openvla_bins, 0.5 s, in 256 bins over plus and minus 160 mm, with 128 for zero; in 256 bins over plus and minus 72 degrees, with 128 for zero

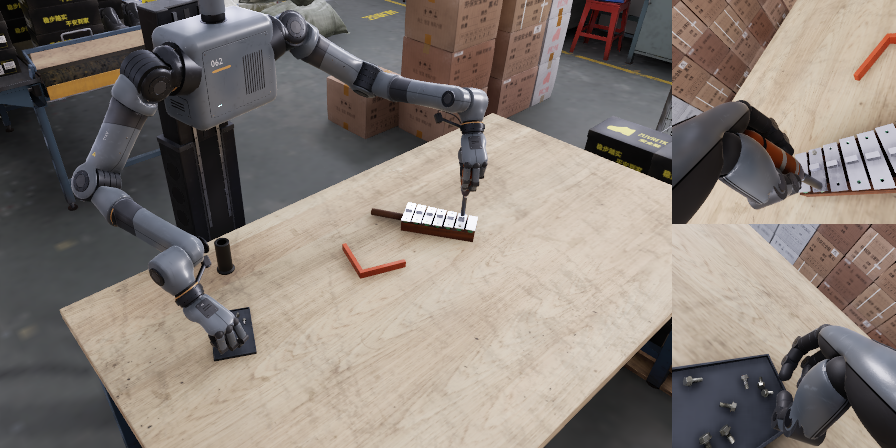R -240 272 1267, 11 82 56, 80 26 -54, 3, tips 17 33 108, 25 60 109, 6 44 75, -13 40 67. L 361 -114 1571, 2 79 61, -6 -61 79, 21, tips 18 -29 123, 25 -66 124, 6 -67 123, -14 -43 56. Base. Camera 991, -1 -81 -59

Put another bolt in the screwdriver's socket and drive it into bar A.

128 128 128 128 128 128 8 128 128 128 128 128 128 128 128 128 128 128 128 128 129 128 128 128 128 11 128 128 128 128 128 128 128 128 128 128 128 128 128 128 128
